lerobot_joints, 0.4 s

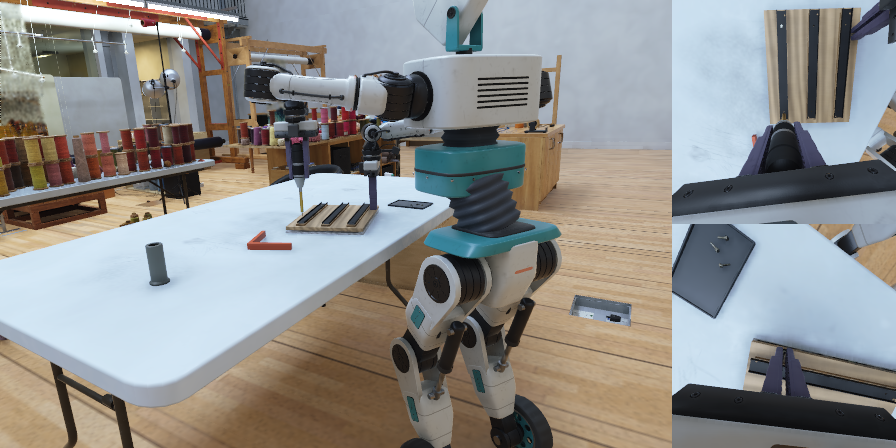R joints 74 3 -89 71 -105 85 -164, 474 35 34, 0 -1 -100, -80 60 0, 6. L joints 107 61 -106 103 -82 88 5, 452 323 183, 0 0 -100, -58 -82 0, 37. Torso joints 342. Base. Camera -877 878 409, 86 -44 -26, -47 -88 -5
{"right_j1.pos": 74.2, "right_j2.pos": 2.5, "right_j3.pos": -88.9, "right_j4.pos": 71.0, "right_j5.pos": -105.0, "right_j6.pos": 85.4, "right_j7.pos": -164.0, "right_grip.pos": 5, "left_j1.pos": 107.5, "left_j2.pos": 60.9, "left_j3.pos": -105.9, "left_j4.pos": 102.7, "left_j5.pos": -81.7, "left_j6.pos": 87.6, "left_j7.pos": 5.2, "left_grip.pos": 29, "t1.pos": 341.8, "forward.pos": 0.0, "left.pos": 0.0, "turn_left.pos": 0.0}

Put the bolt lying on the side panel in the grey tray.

{"right_j1.pos": 74.6, "right_j2.pos": 2.8, "right_j3.pos": -88.7, "right_j4.pos": 71.6, "right_j5.pos": -104.8, "right_j6.pos": 85.8, "right_j7.pos": -163.7, "right_grip.pos": 0, "left_j1.pos": 107.7, "left_j2.pos": 60.9, "left_j3.pos": -105.8, "left_j4.pos": 102.7, "left_j5.pos": -81.6, "left_j6.pos": 87.8, "left_j7.pos": 5.3, "left_grip.pos": 8, "t1.pos": 341.9, "forward.pos": -0.2, "left.pos": 0.0, "turn_left.pos": 0.0}
